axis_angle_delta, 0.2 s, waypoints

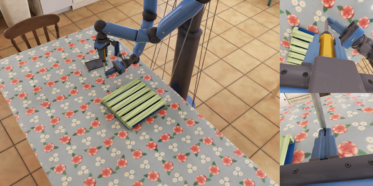R 473 -147 89, 98 -8 -18, -9 -100 0, 2. L 486 -148 253, 0 0 -100, -95 -30 0, 29. Base. Camera 1132 1090 1414, -41 -54 -74, -81 59 2

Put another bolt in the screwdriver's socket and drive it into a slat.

right position: 0.0 0.0 0.0; rotation: -0.06 -1.00 0.06 0.3; gripper: 0.0
left position: -0.1 -0.2 0.1; rotation: -0.10 0.99 0.00 0.1; gripper: 0.0
base: 0.0 0.0 0.0
